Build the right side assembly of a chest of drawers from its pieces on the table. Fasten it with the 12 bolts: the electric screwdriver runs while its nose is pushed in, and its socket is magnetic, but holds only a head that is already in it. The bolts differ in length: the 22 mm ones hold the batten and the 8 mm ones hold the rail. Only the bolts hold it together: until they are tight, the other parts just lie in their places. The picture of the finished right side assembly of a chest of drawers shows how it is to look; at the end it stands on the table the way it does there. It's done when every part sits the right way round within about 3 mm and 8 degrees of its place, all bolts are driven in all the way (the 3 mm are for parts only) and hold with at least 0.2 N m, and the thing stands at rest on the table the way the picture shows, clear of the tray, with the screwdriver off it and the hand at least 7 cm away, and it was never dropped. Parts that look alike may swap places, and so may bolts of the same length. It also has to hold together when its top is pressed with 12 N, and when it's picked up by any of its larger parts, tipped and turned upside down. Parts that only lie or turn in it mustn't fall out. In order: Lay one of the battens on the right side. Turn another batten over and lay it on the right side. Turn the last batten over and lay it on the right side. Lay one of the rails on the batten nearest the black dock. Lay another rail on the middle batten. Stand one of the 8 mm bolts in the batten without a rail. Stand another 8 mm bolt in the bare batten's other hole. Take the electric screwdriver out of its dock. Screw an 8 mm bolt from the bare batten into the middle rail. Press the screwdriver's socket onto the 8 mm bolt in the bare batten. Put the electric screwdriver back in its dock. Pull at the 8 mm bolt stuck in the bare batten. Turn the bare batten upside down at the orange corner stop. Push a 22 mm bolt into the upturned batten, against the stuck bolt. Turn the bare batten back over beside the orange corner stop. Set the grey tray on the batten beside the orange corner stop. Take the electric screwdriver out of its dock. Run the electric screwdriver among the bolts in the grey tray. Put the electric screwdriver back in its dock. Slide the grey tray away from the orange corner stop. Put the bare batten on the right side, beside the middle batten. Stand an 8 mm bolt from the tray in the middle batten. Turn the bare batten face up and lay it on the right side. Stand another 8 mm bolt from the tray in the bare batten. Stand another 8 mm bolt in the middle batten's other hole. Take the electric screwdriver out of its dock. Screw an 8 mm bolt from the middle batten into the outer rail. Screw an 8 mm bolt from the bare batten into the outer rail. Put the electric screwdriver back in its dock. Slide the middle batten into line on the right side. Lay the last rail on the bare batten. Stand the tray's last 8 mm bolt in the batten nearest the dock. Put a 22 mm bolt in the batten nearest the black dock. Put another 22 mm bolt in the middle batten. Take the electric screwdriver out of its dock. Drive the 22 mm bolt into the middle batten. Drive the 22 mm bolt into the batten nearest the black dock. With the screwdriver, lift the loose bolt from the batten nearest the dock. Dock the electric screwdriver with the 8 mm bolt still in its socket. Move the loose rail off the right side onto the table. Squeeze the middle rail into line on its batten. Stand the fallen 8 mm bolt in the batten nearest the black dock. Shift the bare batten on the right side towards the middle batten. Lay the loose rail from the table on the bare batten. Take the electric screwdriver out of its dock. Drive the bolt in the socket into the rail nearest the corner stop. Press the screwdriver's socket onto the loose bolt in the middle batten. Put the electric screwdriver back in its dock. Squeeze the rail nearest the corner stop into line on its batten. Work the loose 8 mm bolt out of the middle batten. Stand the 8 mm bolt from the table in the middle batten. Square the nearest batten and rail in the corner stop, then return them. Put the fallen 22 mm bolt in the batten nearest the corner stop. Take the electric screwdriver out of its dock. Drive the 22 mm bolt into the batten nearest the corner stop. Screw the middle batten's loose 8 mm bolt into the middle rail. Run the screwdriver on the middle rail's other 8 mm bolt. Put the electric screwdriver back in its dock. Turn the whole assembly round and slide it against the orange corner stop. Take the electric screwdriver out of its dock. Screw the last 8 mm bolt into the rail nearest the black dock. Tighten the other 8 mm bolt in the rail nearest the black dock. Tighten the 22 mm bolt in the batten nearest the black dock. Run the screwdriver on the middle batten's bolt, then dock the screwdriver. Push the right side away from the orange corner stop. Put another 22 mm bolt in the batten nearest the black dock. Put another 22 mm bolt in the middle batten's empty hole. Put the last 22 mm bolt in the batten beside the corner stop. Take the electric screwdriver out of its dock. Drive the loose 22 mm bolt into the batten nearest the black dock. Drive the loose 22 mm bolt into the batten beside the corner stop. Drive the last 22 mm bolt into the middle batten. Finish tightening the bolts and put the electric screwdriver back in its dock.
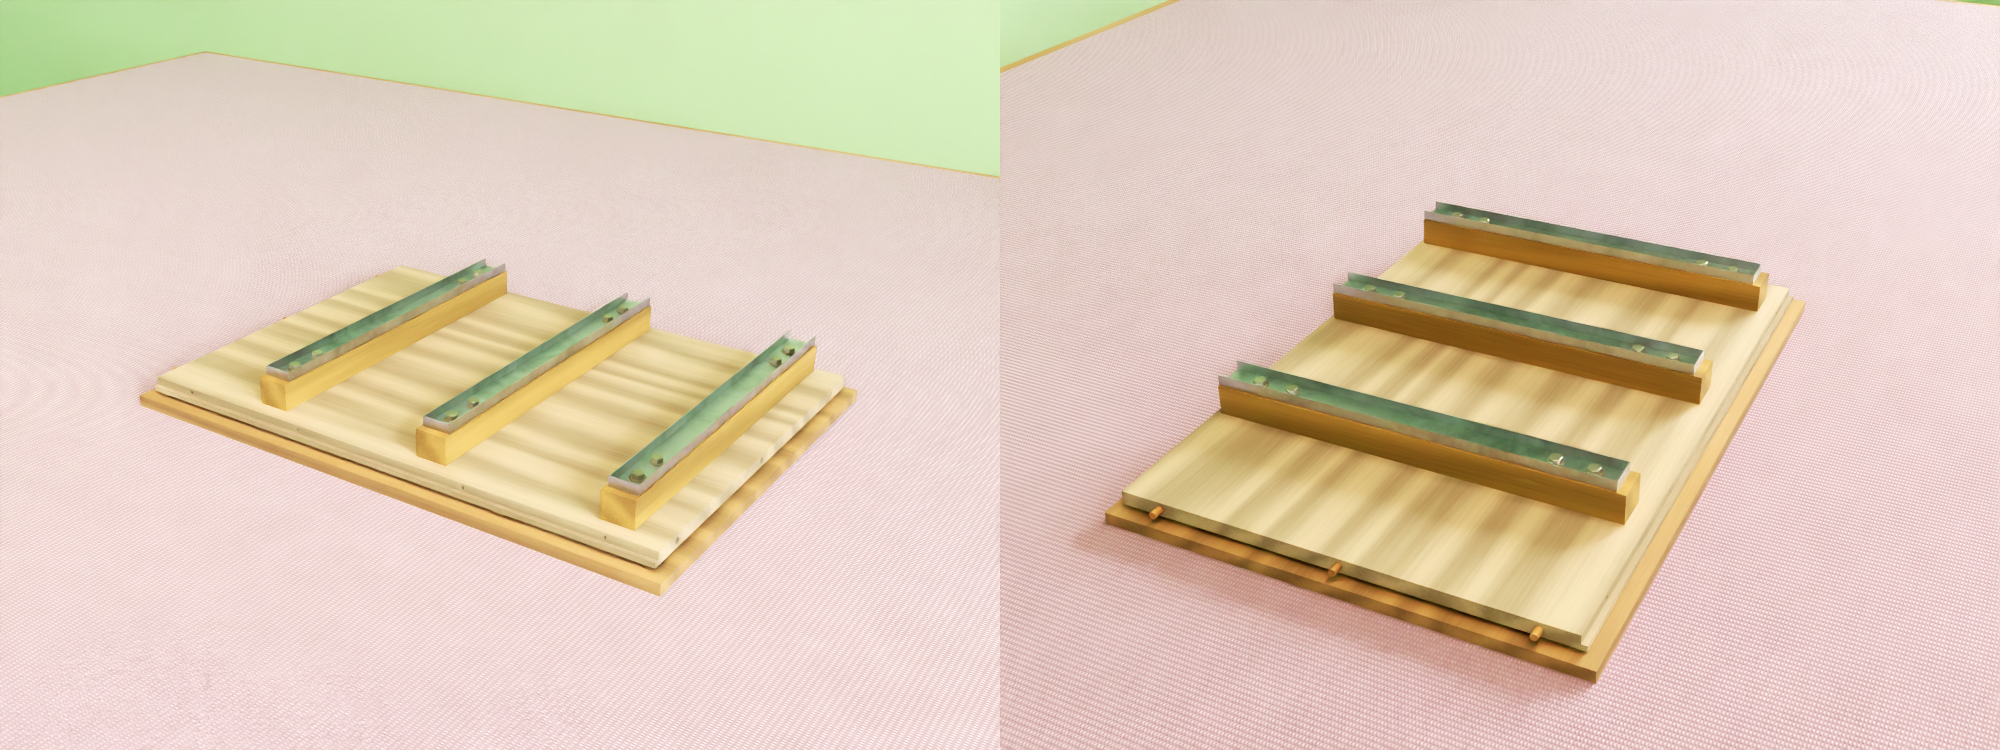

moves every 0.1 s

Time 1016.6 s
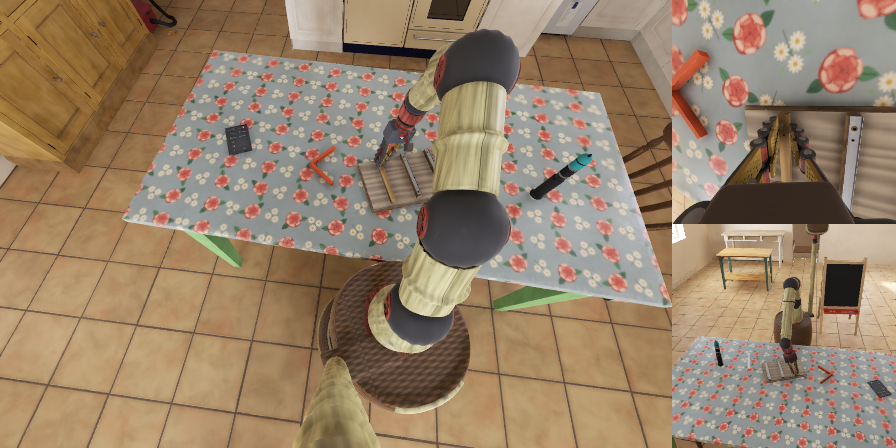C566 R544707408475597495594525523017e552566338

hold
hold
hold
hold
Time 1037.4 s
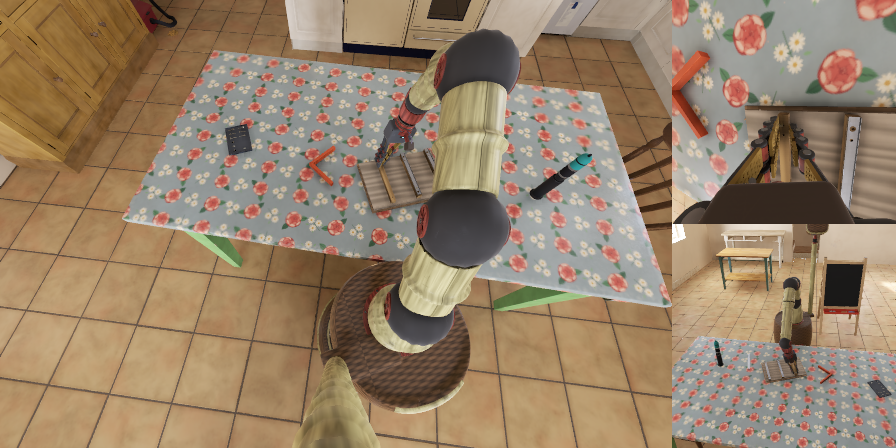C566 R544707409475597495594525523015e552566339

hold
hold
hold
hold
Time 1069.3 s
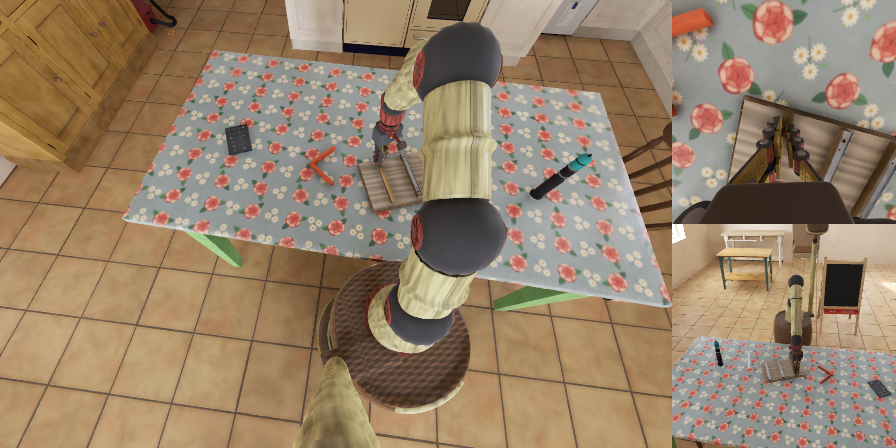C566 R543707409500600501585500552005e542562335

hold
hold
hold
hold
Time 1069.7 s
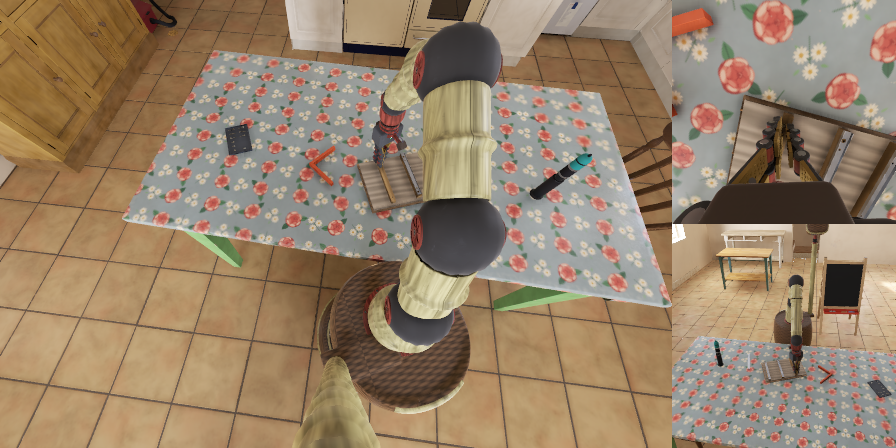C566 R543707409500600501585500552005e542562335

hold
hold
hold
hold
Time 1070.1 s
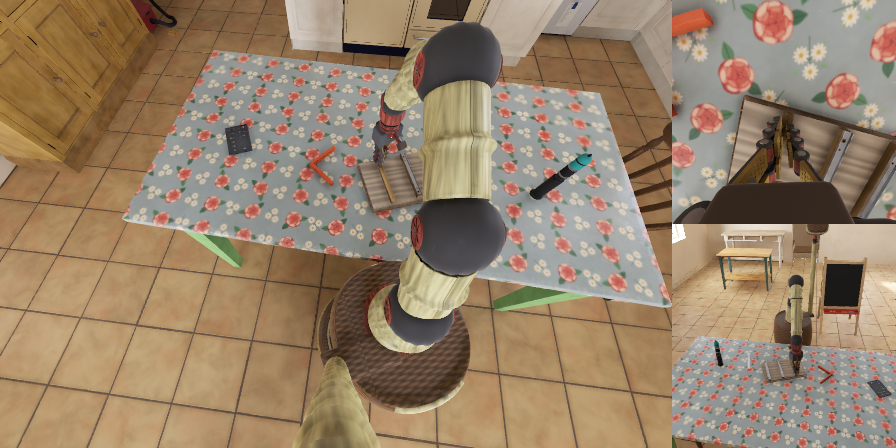C566 R543707409500600501585500552005e542562335

hold
hold
hold
hold
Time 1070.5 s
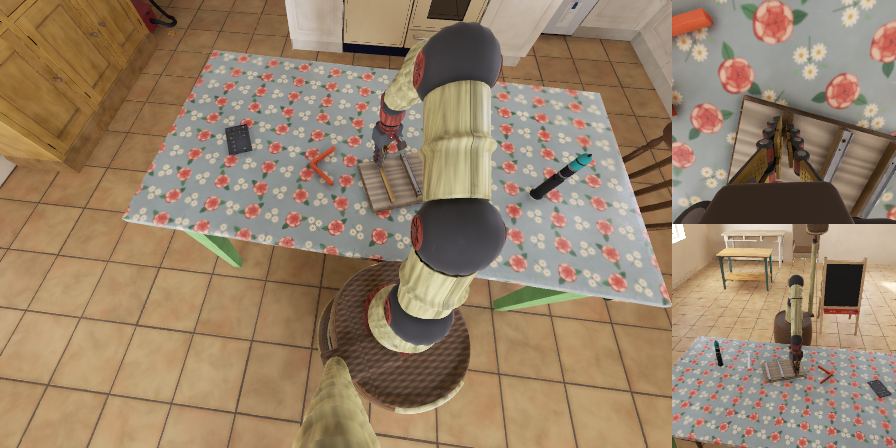C566 R543707409500600501585500552005e542562335

hold
hold
hold
hold
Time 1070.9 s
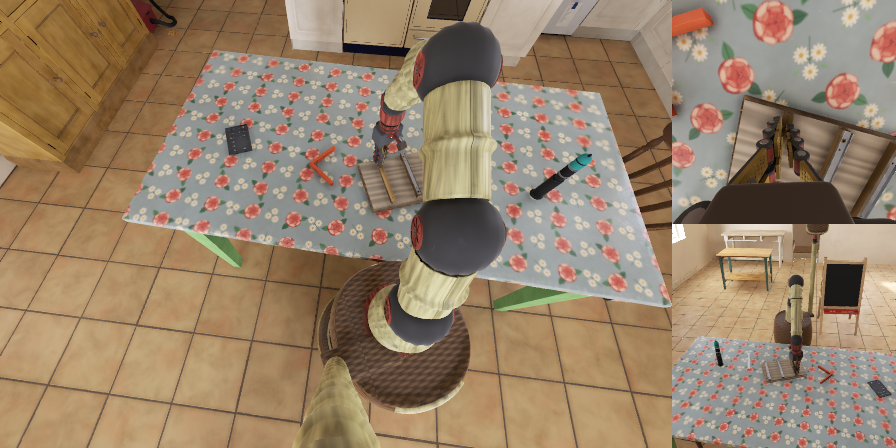C566 R543707409500600501585500552005e542562335

hold
hold
hold
hold
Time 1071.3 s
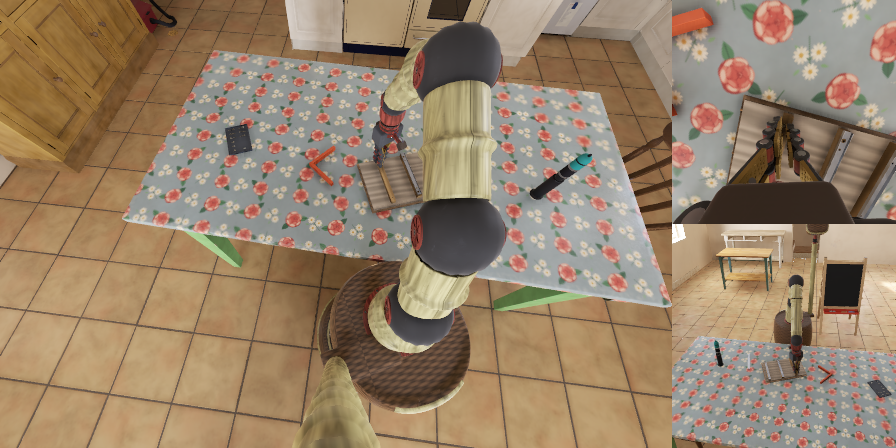C566 R543707409500600501585500552005e542562335

hold
hold
hold
hold
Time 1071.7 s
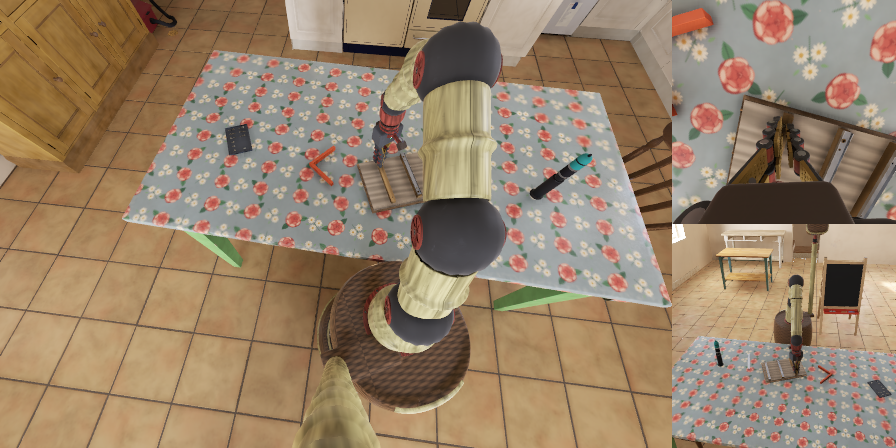C566 R543707409500600501585500552005e542562335

hold
hold
hold
hold
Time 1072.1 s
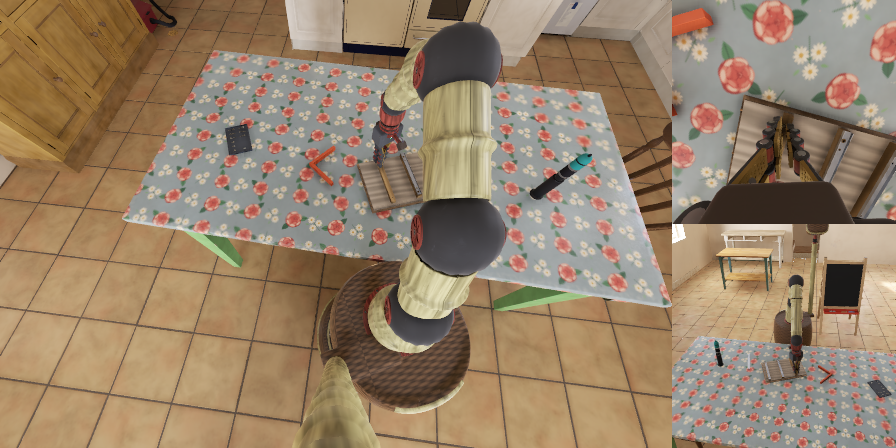C566 R543707409500600501585500552005e542562335

hold
hold
hold
hold
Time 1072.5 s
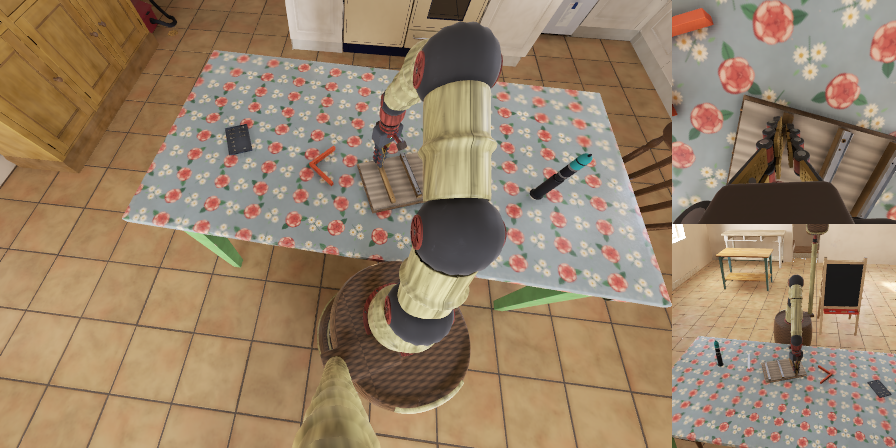C566 R543707409500600501585500552005e542562335

hold
hold
hold
hold
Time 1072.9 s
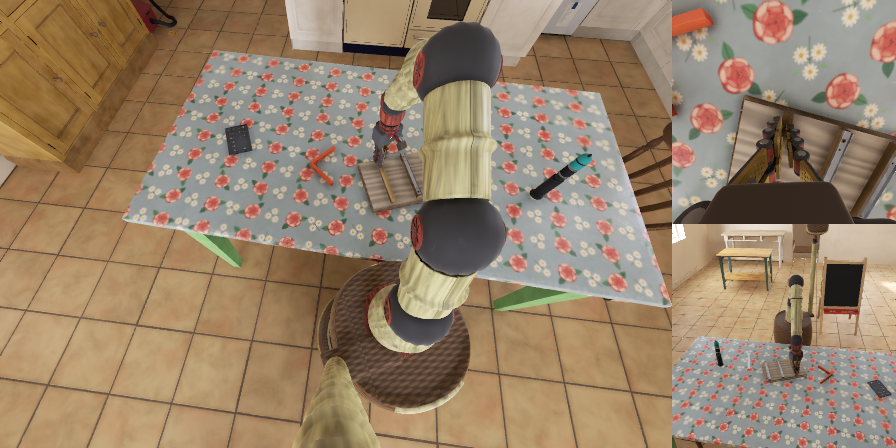C566 R543707409500600501585500552005e542562335

hold
hold
hold
hold
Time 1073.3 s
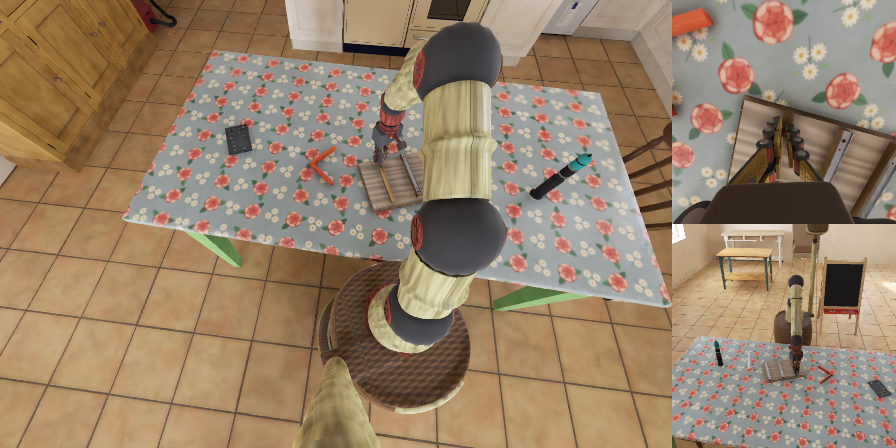C566 R543707409500600501585500552005e542562335

hold
hold
hold
hold
